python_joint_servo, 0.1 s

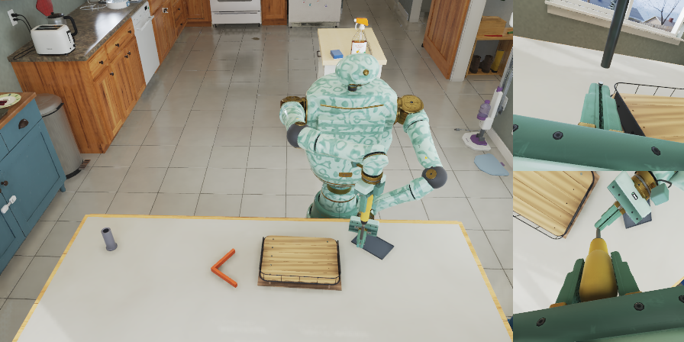R joints 110 1 -94 62 140 -113 53, 537 22 318, 0 0 -100, -71 70 0, 34. L joints 73 17 -124 97 -5 -100 -25, 529 23 114, 96 -26 -5, -26 -97 0, 2. Torso joints 321. Base. Camera 1642 -248 1305, -79 -8 -60, -7 100 -4
right.servo_j([1.923, 0.016, -1.637, 1.088, 2.437, -1.969, 0.928])
right.gripper.move(0.034)
left.servo_j([1.276, 0.290, -2.166, 1.696, -0.082, -1.747, -0.445])
left.gripper.move(0.002)
torso.move(0.321)
base.move(0.000, 0.000, 0.000)

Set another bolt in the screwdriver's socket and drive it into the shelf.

right.servo_j([1.914, 0.022, -1.638, 1.098, 2.424, -1.961, 0.928])
right.gripper.move(0.000)
left.gripper.move(0.003)
